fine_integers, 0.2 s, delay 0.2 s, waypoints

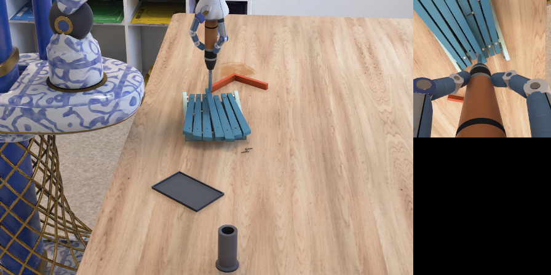R 400 177 198, -6 5 -100, -69 72 7, 29, tips 0 -25 146, 18 10 144, -17 12 144. Base. Camera 531 -1639 903, -7 87 -48, 100 8 0
40012,17746,19775,11492,-28852,-994,2885,0,-2512,14572,1816,1047,14415,-1727,1230,14398,0,0,0

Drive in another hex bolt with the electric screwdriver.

39993,17723,19901,11500,-28858,-966,1456,-100,-488,13657,-184,146,13214,492,-606,12813,0,12,0
